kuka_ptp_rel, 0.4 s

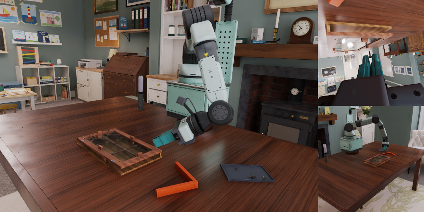R joints -35 67 16 91 -76 78 -22, 458 175 101, 45 -73 -51, 85 53 -1, 6. Camera 949 649 395, -70 -67 -25, -70 71 3

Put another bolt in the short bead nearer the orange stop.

PTP_REL {A1 1.95, A2 6.56, A3 -5.74, A4 -8.33, A5 -4.04, A6 3.12, A7 -2.48}
GRIP(0.0)
